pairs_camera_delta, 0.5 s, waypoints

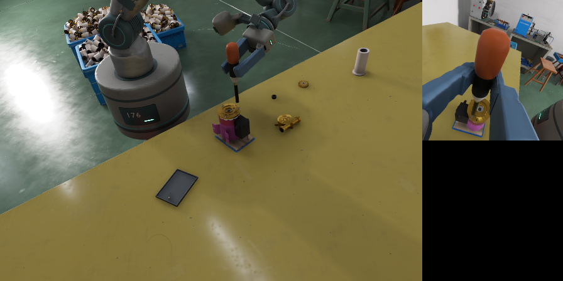R 46 -204 933, -63 76 -17, -69 -44 57, 28. Base. Camera 781, -13 -70 -71

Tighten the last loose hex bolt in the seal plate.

position x=+1 y=+9 z=+8 rotation rx=-0.1 ry=+0.0 rz=+0.0 grip=-28 | base forward=+0 left=+0 turn_left=+0.0
